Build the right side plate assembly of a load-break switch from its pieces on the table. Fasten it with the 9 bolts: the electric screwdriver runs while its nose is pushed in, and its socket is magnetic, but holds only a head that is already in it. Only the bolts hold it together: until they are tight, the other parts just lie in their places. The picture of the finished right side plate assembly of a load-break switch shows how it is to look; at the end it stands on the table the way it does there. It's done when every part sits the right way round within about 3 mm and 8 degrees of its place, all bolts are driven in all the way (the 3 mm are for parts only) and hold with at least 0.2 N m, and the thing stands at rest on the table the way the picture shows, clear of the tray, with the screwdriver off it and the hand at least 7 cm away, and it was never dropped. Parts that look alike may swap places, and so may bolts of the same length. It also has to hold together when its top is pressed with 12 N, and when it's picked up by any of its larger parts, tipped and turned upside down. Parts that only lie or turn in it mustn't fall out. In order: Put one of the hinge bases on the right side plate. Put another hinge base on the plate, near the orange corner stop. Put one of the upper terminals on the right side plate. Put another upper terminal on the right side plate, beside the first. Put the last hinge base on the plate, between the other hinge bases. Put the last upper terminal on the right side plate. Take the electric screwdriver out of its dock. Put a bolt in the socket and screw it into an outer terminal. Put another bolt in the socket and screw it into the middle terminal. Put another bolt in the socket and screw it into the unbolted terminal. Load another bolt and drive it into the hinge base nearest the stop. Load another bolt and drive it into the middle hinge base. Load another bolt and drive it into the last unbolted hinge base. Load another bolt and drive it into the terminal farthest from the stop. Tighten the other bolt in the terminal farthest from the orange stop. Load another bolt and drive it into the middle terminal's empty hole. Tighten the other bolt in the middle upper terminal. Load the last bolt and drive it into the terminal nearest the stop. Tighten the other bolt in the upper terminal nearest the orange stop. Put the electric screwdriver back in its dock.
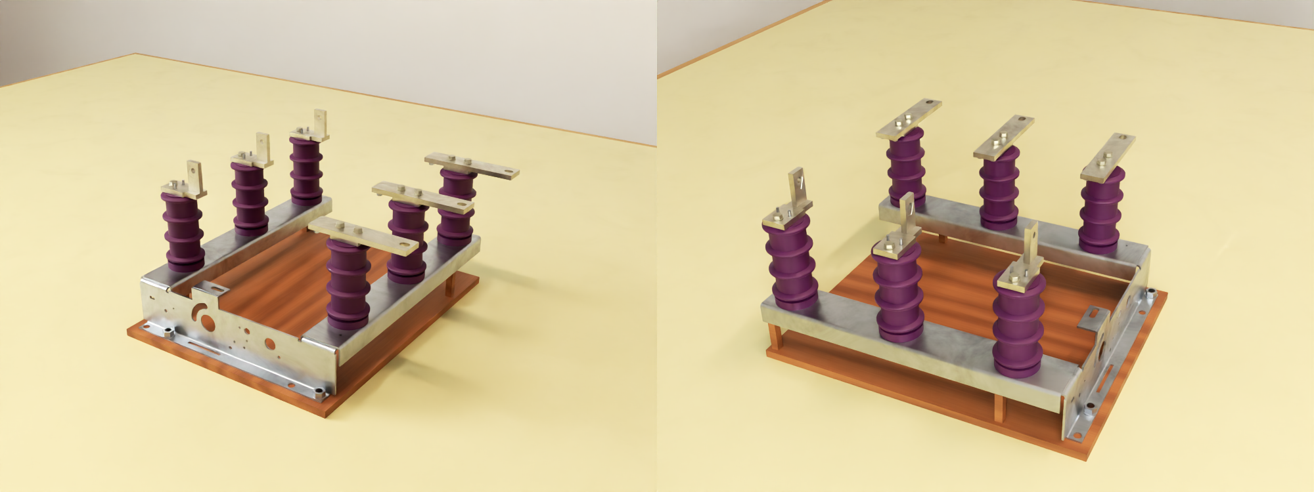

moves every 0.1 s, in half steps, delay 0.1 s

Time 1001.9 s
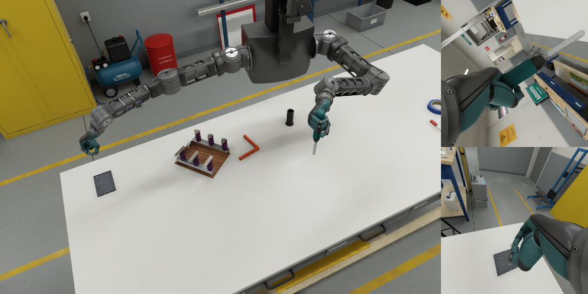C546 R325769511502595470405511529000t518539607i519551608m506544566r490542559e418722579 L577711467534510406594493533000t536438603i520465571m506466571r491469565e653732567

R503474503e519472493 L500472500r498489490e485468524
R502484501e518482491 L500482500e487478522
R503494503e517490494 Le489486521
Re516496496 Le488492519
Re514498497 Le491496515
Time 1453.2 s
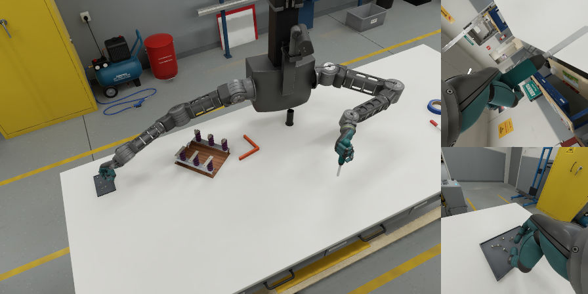C546 R323826518477592468415496552003t518534607i518560608m506543574r490540566e419781587 L614768483534504406594497534000t536437603i520465571m505466571r491469564e691769593

hold
Li501492485
hold
hold
Lm501489486
hold
hold
hold
hold
hold
Lm500489485
hold
hold
hold
Li502492486m499489486
hold
hold
hold
hold
hold
hold
Lm500489486
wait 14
Lr498490490
hold
hold
Lr499490491
Lm501489486
hold
hold
Lm500489486
hold
Lr500489491
hold
hold
hold
hold
hold
hold
Li501491486m499489486
hold
Lr499490491
hold
hold
Lm500489486
hold
hold
hold
hold
hold
hold
hold
Lr499490491
hold
hold
hold
hold
hold
hold
Li502492486
hold
hold
Lm501489486
hold
hold
hold
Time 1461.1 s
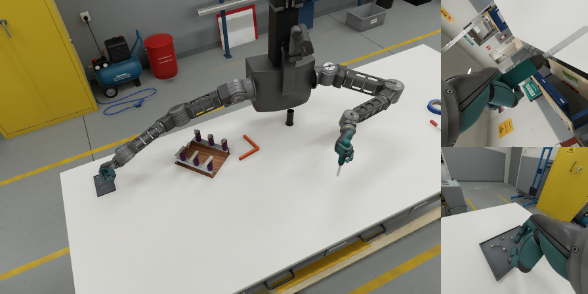C546 R323826518477592468415496552003t518534607i518560608m506543574r490540566e419781587 L614768483534504406594497534000t536437603i520465571m506466570r491469564e691769593

R500502498
R499506494500502500500 Lm500489486
R496510491500504500500
R493518489500508500500
R493522489500510498500
R491522490500510500500 Lm499489486
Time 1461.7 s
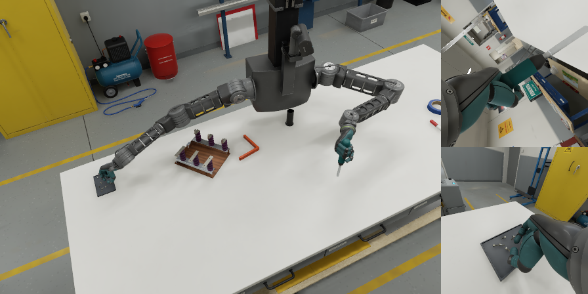C546 R322828516476592469416496555003t518534607i518560608m506543574r490540566e420780582 L614768483534504406594497534000t536437603i520465571m506466570r491469564e691769593

R492522492500508500500
R496522491500506500500
R498514492
R501510496
L500500500
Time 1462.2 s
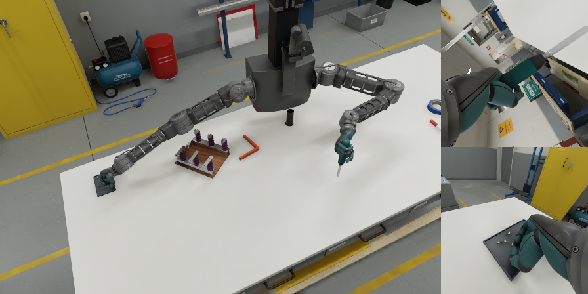C546 R321834514474592471420497560003t518534606i518560608m506543574r490540566e424780571 L614768483534504406594497534000t536437603i520465571m505466570r491469564e691769593

hold
Rt499499501
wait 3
Lm500489487
hold
Rt499498502
R502506500
hold
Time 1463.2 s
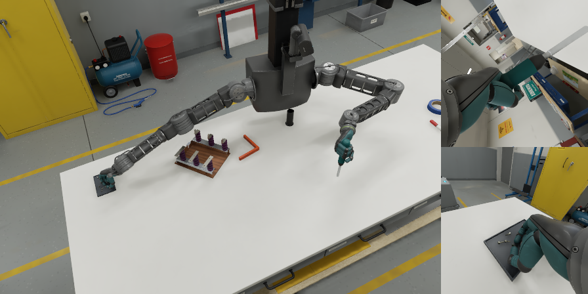C546 R320834514474592471420496560003t518534606i518560608m506543574r490540566e424780571 L614768483534504406594497534000t536437603i520465571m505466571r491469564e691769593

R502508500t499498502
hold
Lm500489486
R504510501
hold
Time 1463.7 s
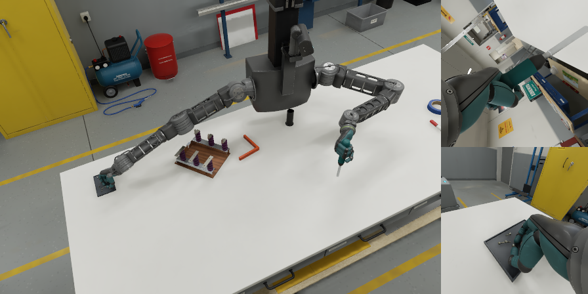C546 R320834514474592471420496560003t517534606i518560608m506543574r490540566e425780570 L614768483534504406594497534000t536437603i520465571m505466571r491469564e691769593

Rt500503501i501495500
R504508501t500504501i500495500
Ri500495500
Rt500502501i501495500
Ri501495500
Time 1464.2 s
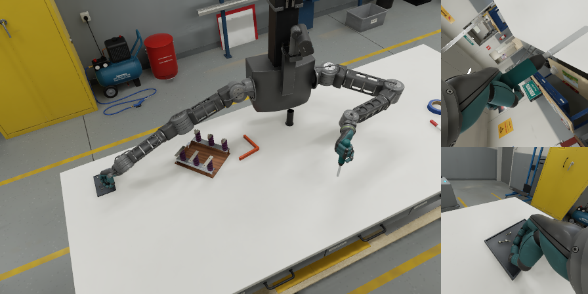C546 R321834513474592471420497560000t518538606i519555608m507543574r490540566e424780570 L614768483534504406594497534000t536437603i520465571m505466571r491469564e691769593

Rt499499501i500499500
Rt499500499i500497498m500500499
R500508502t499502499i500497498m500500497r500500497
hold
R502508501m500500497r500500497
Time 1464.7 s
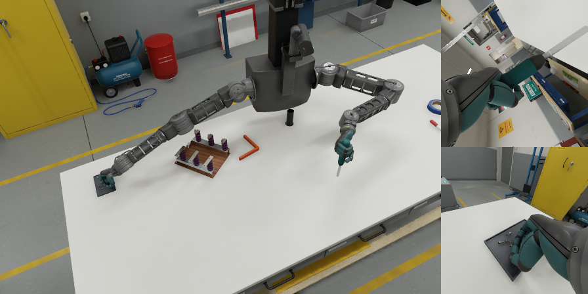C546 R320834514474592471420496560000t518538605i519551607m507543572r490540564e425780570 L614768483534504406594497534000t536437603i520465571m505466571r491469564e691769593

Rm500500497r500500497
Rm500500497
Rm500500497r500501498
R502510501 Li501491485
Rm500501498r500501499
Rt500502500r500501499
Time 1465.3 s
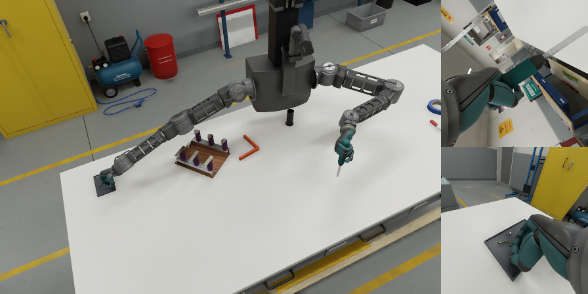C546 R320834514474592471420496560000t518538605i519551607m507543567r490541560e425780570 L614768483534504406594497534000t536437603i520465571m505466571r491469564e691769593

hold
hold
hold
Re505514497
Lm500490485
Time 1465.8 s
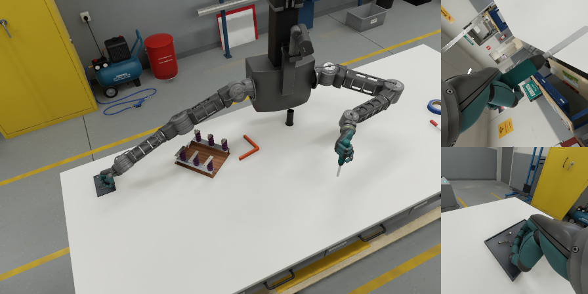C546 R320834514474592471420496560000t518538605i519551607m507544566r490542559e425780570 L614768483534504406594497534000t536437603i519465571m505466571r491469564e691769593

hold
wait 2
R504508501
R504506501
R502502501
R502498501
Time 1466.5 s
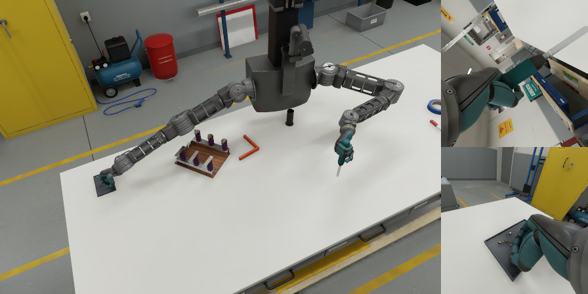C546 R320834514474592471420496560000t518538605i519551607m507544566r490542559e425782570 L614768483534504406594497534000t536437603i519465571m505466570r491469564e691769593

R502492501
R500486500t500503499
R500480498i501497499
R500476498
R500478500
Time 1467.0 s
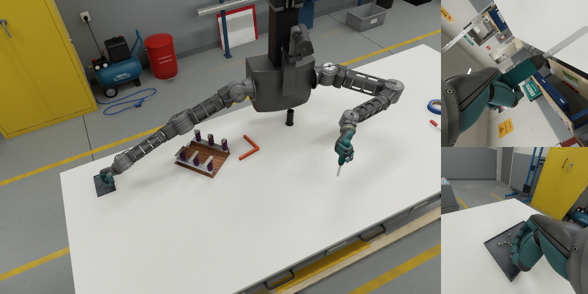C546 R321831514474592471420496560000t518538606i519551608m507544566r490542559e424781571 L614768483534504406594497534000t536437603i519465571m505466570r491469564e691769593

R500484500i500497498 Li502491486m500489486
R500492500 Lr499489492
hold
hold
hold
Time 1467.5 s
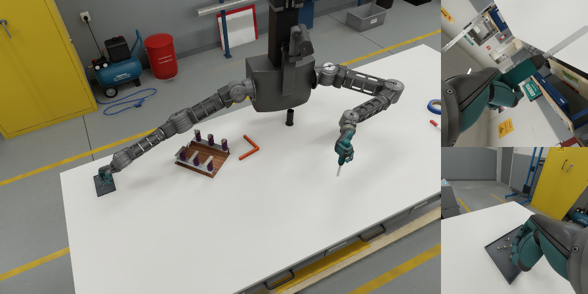C546 R320828514474592471420496560000t518538606i519551608m507544566r490542559e424780572 L614768483534504406594497534000t536437603i520464571m505466571r491469565e691769593

Lr499490491
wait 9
Lr499490491
hold
hold
Li502492485
hold
hold
hold
hold
hold
hold
hold
Lr500490490
hold
hold
hold
hold
hold
hold
Lr499490491
Li501491486
hold
Rt501503498
R502494500 L500494500
R502486500e500488500 L500486500
R500476500e503474495 L500476500
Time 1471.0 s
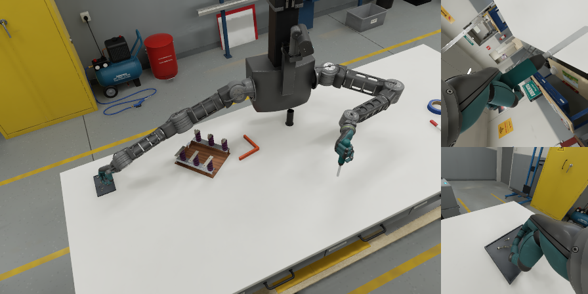C546 R321827514474592471420496560000t518538606i519551608m507544566r490542559e423780572 L614768483534504406594497534000t536437603i520465571m506466570r491469564e691769593

R500468498i500498499e501464498 L501466498
R500464498e500460500 L500460498e500462500
R500454500e500454500 L500452500e500454500
R500444500e500446500 L500444500e500444500
R500438500e500438500 L500438500r499489491e500436502
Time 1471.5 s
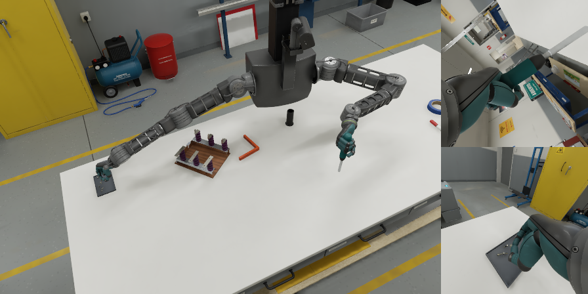C546 R321818514474592471420496560000t518538606i519551608m507544566r490542559e424770572 L614758483534504406594497534000t536437603i519465571m506466570r491469564e691759593

R500434500e502432500 L500434500e500432502
R502430500e503426497 L500430500e500428502
R502428500e507422496 L502426500e499424502
R502426501e509422496 L502424500e499422502
R502426501e513420495 L500424498e499424502
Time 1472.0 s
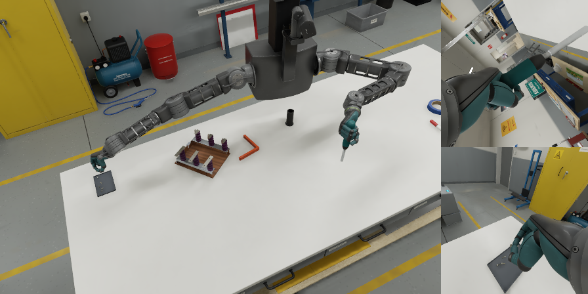C546 R320799513474592472420496560000t518538606i519551608m507544566r490542559e422752573 L615740483534504406594497534000t536437603i519464571m506466571r491469564e691741593

R502426501e515420492 L500426498e496426501
R501428504e517424492 L500428500e499428502
R503434503e518428491 L500432500r498490491e499430502
R505438503e520434491 L500438500e499434502
R505444503e522442490 L500442500i502492485e498442500
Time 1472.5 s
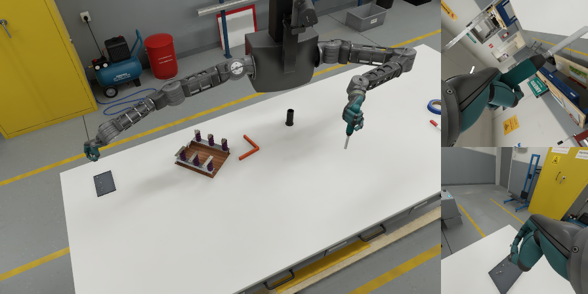C546 R320779513475593472420497560000t518538606i519551608m507544566r490542559e421732573 L615720483534504406594497534000t536437603i519465571m506466570r491469564e691721593

R503452503e522448490 L500450500e498450500
R503460503e524456488 L500458500e500456500
R503466503e524464488 L500466500
R504476501e524474490 L500474500r500489491
R505486503e522482490 L500484500
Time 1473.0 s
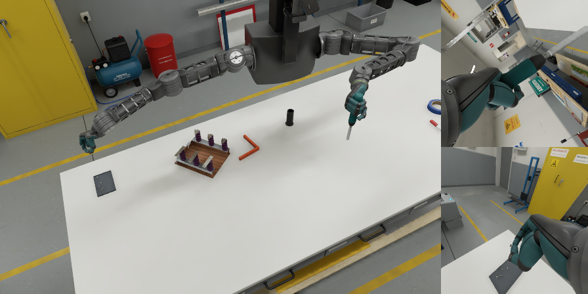C546 R320766513475593472420497560000t518538606i519551608m507544566r490542559e421720573 L614708483534504406594497534000t536437603i520465571m505466570r490469564e691708593

R503496503e520492491 Le498500500
Re518496491
Re515496494 Le499506502
Re511494495
hold
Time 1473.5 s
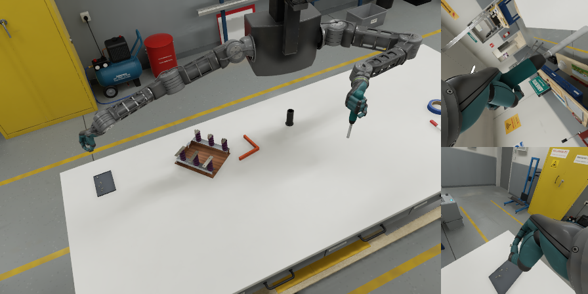C546 R320765514475592471420497560000t519538606i519551608m507544566r490542559e423718572 L614706483534504406594497534000t536437603i520465571m506466570r491469564e691706593

hold
hold
hold
hold
hold
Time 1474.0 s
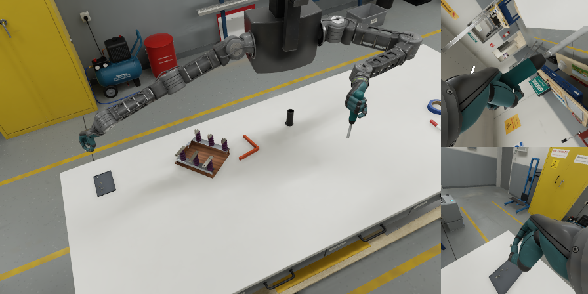C546 R320765514474592471420496560000t519538606i519551608m507544566r490542559e424718572 L614706483534504406594497534000t536437603i520465571m506466570r491469564e691705593

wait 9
Lr498490491
hold
hold
Li501491486
R502502501t500503498 Lr499490491
R507504504
R515508509
R522512513e490526544 Lr500490491
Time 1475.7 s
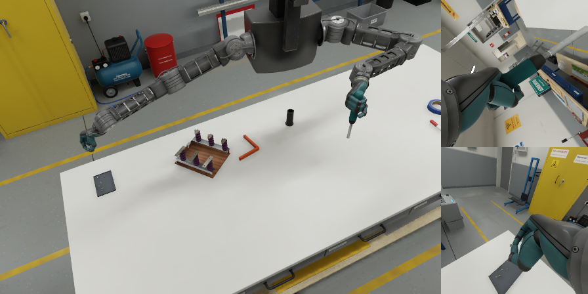C546 R321765514474592471420496560000t518538606i519551608m507544566r490542559e423718574 L614706483534504406594497534000t536437603i519465571m505466570r490469564e691705593

R527516518
R532520523
R536522528
R538522530
R540522529
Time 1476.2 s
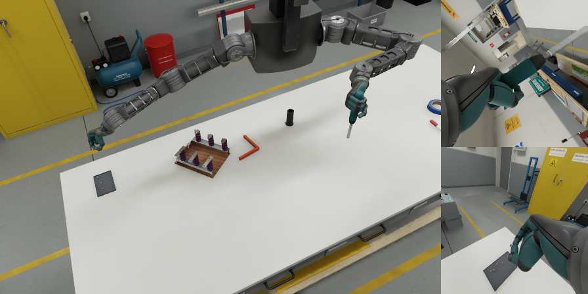C546 R329770520474592471420496560000t518538606i519551608m507544566r490542559e422727588 L614706483534504406594497533000t536437603i519465571m505466571r491469564e691705593

R540524527 Li502492486
R540524529
R540524529
R538524530
R538524528
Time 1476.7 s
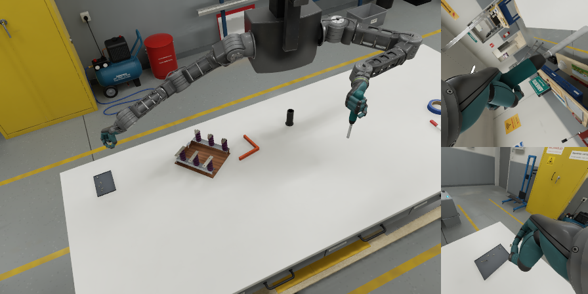C546 R340776528474592471420496560000t518539606i519551608m507544566r490542559e425738602 L614706483534504406594497534000t536437603i520465571m506466570r491469564e691705593

R540522527
R540522527
R540524527e516518541
R540524527
R540524527
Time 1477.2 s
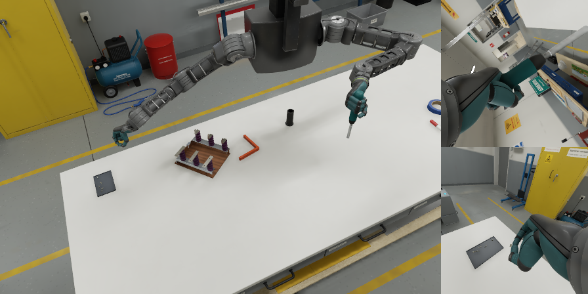C546 R350782536474592471420496560000t518539606i519551608m507544566r490542559e431745613 L614706483534504406594497534000t536437603i520465571m506466570r491469564e691705593

R540524527
R540522527
R538522530
R540524527e522510538 Lr499490491
R540524527
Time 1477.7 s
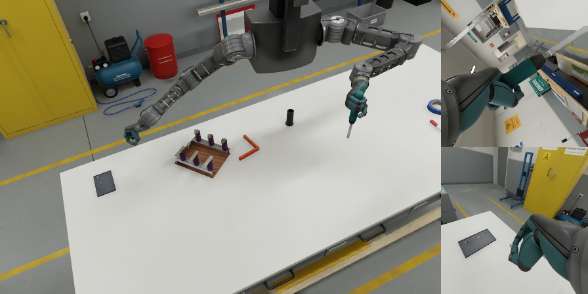C546 R361788544474592471420496560000t518539606i519551608m507544566r490542559e437750623 L614706483534504406594497534000t536437603i520465571m506466570r491469564e691705593

R540522527
R540522527
R540524527
R538522528e523504534
R538522528
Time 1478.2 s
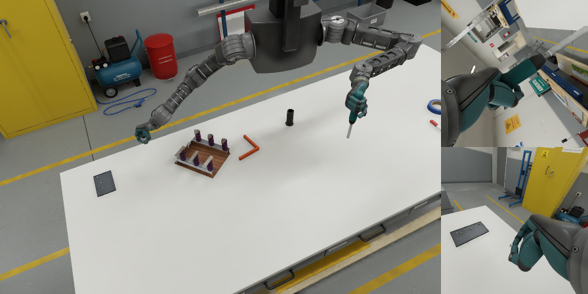C546 R372794552474592471420496560000t518539606i519551608m507544566r490542559e444753633 L614706483534504406594497534000t536437603i520465571m506466570r491469564e691705593

R538522528
R540522527
R537520524e524500529
R528518520
R518512514
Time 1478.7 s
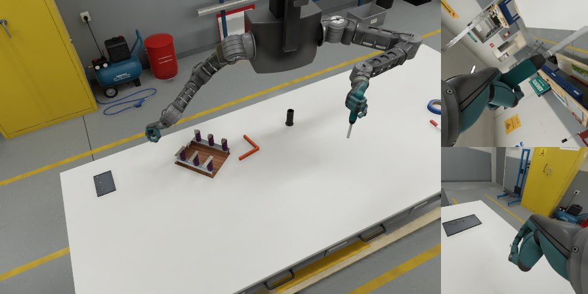C546 R383800559474592471420496560000t518539606i519551608m507544566r490542559e451754642 L615706483534504406594497534000t536437603i520465571m506466570r491469564e691705593

R513508509
hold
hold
hold
hold
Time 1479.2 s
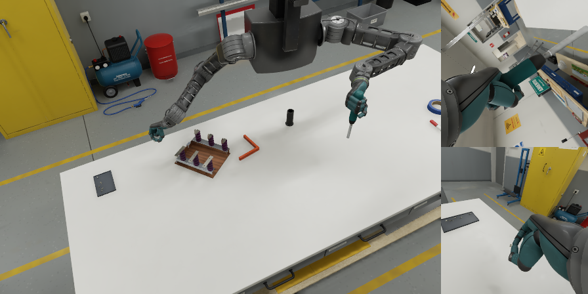C546 R385802561474592471420496560000t518539606i519551608m507544566r490542559e454754644 L614706483534504406594497534000t536437603i520465571m506466570r491469564e691705593

Lm499489486
hold
hold
Lm500489486
hold
hold
hold
hold
hold
hold
hold
hold
hold
hold
hold
Lm500489486
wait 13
R500500498
R501500496 B500500499
R502500493 B500500498
R502500493500498500500 B500500497
R502500491 B500500497
R503500489500498500500 Li501491486 B500500496
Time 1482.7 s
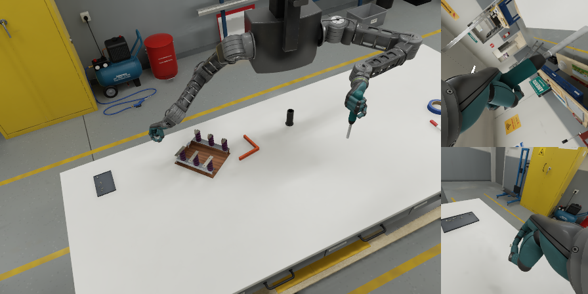C546 R385802561474592471420496560000t518539606i519551608m507544566r490542559e454755644 L614706483533504406594497533000t536437603i520465571m505466571r491469564e690705592

R507500486500498500500 B500500495
R507500486500498500500 B500500494
R506498484500498500500 B500500493
R507500480500496500500e489498490 B500500492
R509500477500496500500 B500500491
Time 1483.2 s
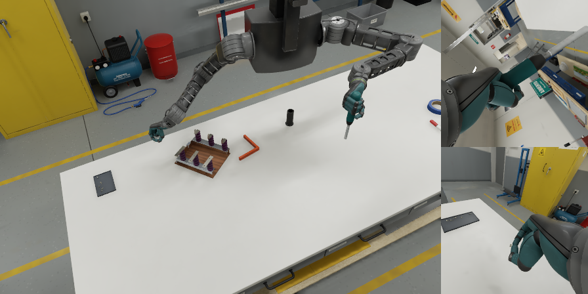C546 R385802561474592471420496560000t518539606i519551608m507544566r490542559e453756644 L611706482531504405595497531000t536437603i519465571m505466571r491469564e690705590

R509500479500496500500 B500500491
R509500477500496500500 Lm501489486 B499500490
R510500473500496500500 B499500489
R512500472500496500500 B500500488
R513500470500494500500 Lm500489486 B500500488
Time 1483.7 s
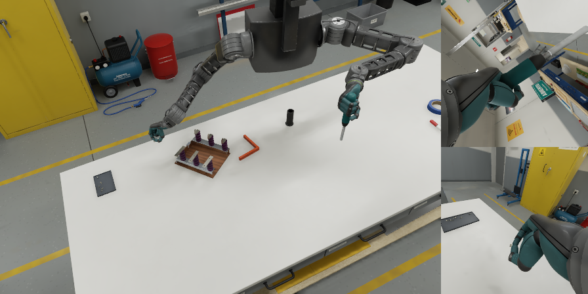C546 R385802561474592471420496560000t518539606i519551608m507544566r490542559e452756645 L605706480528504404596497528000t536437603i519464571m506466571r491469564e688705585

R512500466500494500500e488500484 B500500487
R512500466500494500500 B500500486
R512500466500494500500 B500500485
R516500463500494498500 B500500485
R515500461500494500500 B500500485
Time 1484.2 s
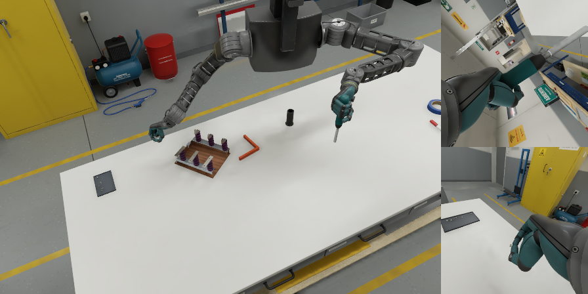C546 R385802561474592471420496560000t518539606i519551608m507544566r490542559e450757645 L598706477523504403597497523000t536437603i519464571m506466571r491469564e686705578

R517500461500494500500t500502499e488504478 B499500484
R517500459500494500500 Li502492485 B499500483
R517500459500492500500t500503499i500497498 B500500482
R518500454498492500500 B500500481
R520500454498492500500e487502474 Lm499489486r499490490 B500500481
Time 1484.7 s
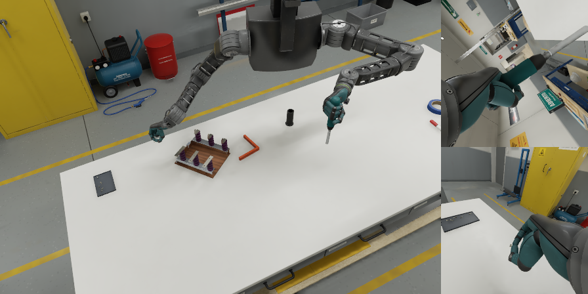C546 R386802561474592472420496560000t518539606i519551608m507544566r490542559e449759645 L588706475517504401599497517000t536437603i520465571m506466571r491469564e683705570

R520500454500492500500 B500499481
R519498452500492500500 B500499480
R519498450500492498500 B499500479
R523502451500492498500 L502498500 B499500479
R522502449500490500500e486502468 B500500479
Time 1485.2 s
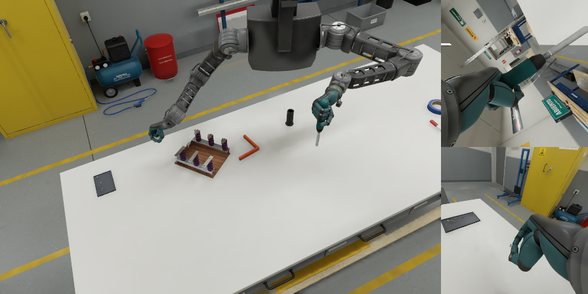C546 R385802560474592471420496560000t518539606i519551608m507544566r490542559e447761646 L576706473509503400600497509000t536437603i520465571m505466570r491469564e678705561

R520498446500490500500 B500500478
R522498445500492500500 Lm500489486r499490491 B500500477
R524500447500492500500 B499500477
R524502447500490500500e490504467 Li502491486 B499500477
R523500445500490500500 B500499477
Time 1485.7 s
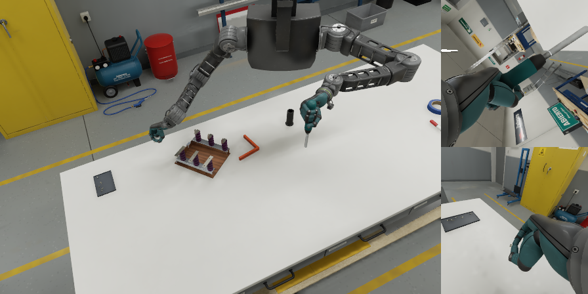C546 R386802560474592471420496560000t518539606i519551608m507544566r490542559e446762646 L564706472501504400600497501000t536437603i520465571m505466570r491469564e672705551

R521498443500490500500 B500499476
R523498441498490500500 B499500476
R525502444500490498500e493502465 B499500476
R525502444500490500500 B500500476
R521498441500490500500 B500500475
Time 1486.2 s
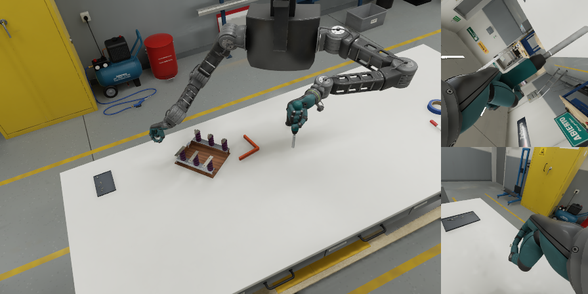C546 R386803561475592471420497560000t518539606i519551608m507544566r490542559e446764646 L550706472492504400600497492000t536437603i520465571m505466570r491469564e664705541

R526500440500490500500 B500500475
R526500440500490500500e494504460 B500500475
R524500440500490500500 Lr499489491 B500500475
R523498441498490500500 B499499475
R526500440498490500500 B499499475
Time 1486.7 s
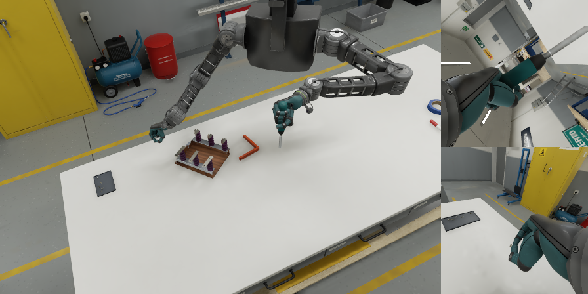C546 R386802560474592471420496560000t518539606i519551608m507544566r490542559e446765645 L535706473482504402598497482000t536437603i520465571m505466570r491469564e656705531

R527500442500490500500 B500500474
R526500440500488498500 B500500474
R524498438500490500500e499500461 Lm501489486 B500500475
R524500440500490500500 Li501491486 B500500475
R524500440500490500500 B499499475
